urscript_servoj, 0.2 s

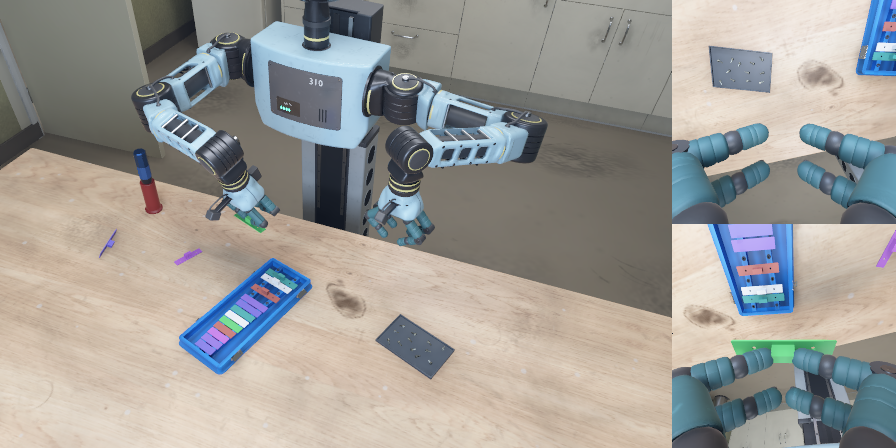R joints 86 9 -79 77 -75 102 -4, 412 35 211, -34 8 -94, -26 -97 1, 13, tips 19 -15 109, 19 14 108, -19 9 106, -19 -10 106. L joints 80 87 -66 126 -83 101 -61, 363 341 231, 0 0 -100, -18 -98 0, 23, tips 19 20 109, 19 -20 109, -19 -20 109, -19 20 109. Torso joints 657. Base. Camera 1151 544 987, -68 -29 -67, -42 91 3
servoj([1.5041, 0.1569, -1.3813, 1.3502, -1.3157, 1.7772, -0.0622]) # right
rq_move(226) # right
set_thumb([0.019, -0.015, 0.109]) # right
set_index([0.019, 0.014, 0.108]) # right
set_middle([-0.019, 0.009, 0.106]) # right
set_ring([-0.019, -0.010, 0.106]) # right
servoj([1.3931, 1.5133, -1.1567, 2.1986, -1.4416, 1.7689, -1.0560]) # left
rq_move(202) # left
set_thumb([0.019, 0.020, 0.109]) # left
set_index([0.019, -0.020, 0.109]) # left
set_middle([-0.019, -0.020, 0.109]) # left
set_ring([-0.019, 0.020, 0.109]) # left
set_torso([0.657])
set_base([0.000, 0.000, 0.0000])

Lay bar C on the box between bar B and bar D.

servoj([1.4434, 0.0118, -1.4452, 1.1990, -1.3924, 1.6912, -0.1572]) # right
rq_move(255) # right
set_thumb([0.019, -0.012, 0.106]) # right
set_index([0.019, 0.008, 0.105]) # right
servoj([1.3935, 1.5120, -1.1564, 2.1989, -1.4402, 1.7688, -1.0542]) # left
set_thumb([0.019, 0.019, 0.109]) # left
set_index([0.019, -0.019, 0.109]) # left
set_ring([-0.019, 0.019, 0.109]) # left
